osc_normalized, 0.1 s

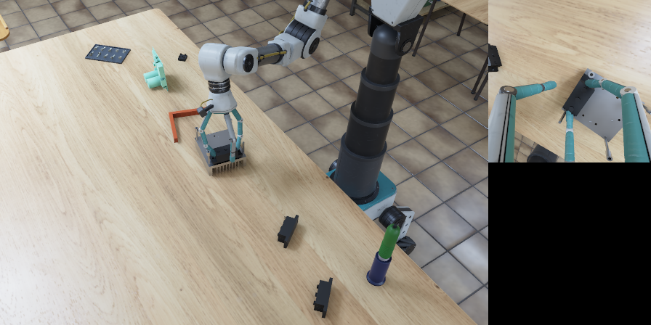R 550 -36 78, 4 26 -96, -17 -95 -26, 65, tips 0 -36 199, 35 20 200, -35 20 200. Base. Camera 1092 882 1141, -38 -58 -72, -84 54 1

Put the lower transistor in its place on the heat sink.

[-0.001, -0.004, -0.009, 0.000, 0.000, 0.000, 0.44, 0.000, 0.000, 0.000, 0.000, 0.000, 0.000, 0.000, 0.000, 0.000, 0.000, 0.000, 0.000]
